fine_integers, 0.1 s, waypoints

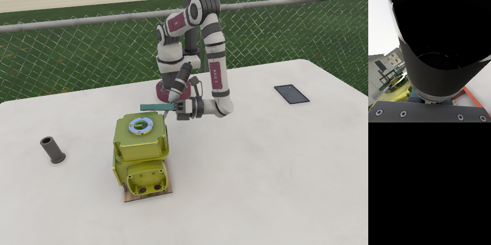R 355 -144 197, -8 -99 12, -78 -1 -63, 10. Camera 866 -125 561, -74 15 -65, 22 97 -4
35495,-14373,19731,6663,-15792,17190,955

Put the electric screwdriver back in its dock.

35590,-14366,19786,6691,-15854,17150,28
